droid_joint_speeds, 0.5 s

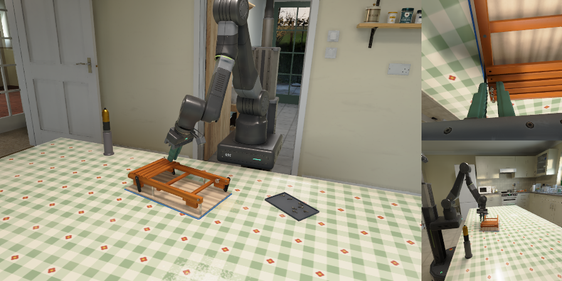R joints 11 41 111 -42 38 128, 427 -216 85, -11 -39 -91, 97 -24 -2, 13. Torso joints 432. Base. Camera 1383 274 504, -90 -32 -31, -34 94 3

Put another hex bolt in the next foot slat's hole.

[-0.13, -0.14, -0.02, 0.18, 0.17, -0.26, 0.88, 0.000, 0.000, 0.000, 0.000]
